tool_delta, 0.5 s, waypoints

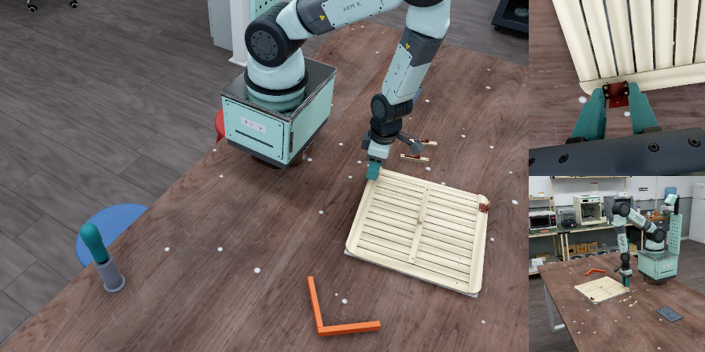R 296 860 823, -1 100 1, -38 1 -93, 31. Camera 903, 0 73 68, 100 0 0

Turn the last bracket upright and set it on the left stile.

R500500506499498501491
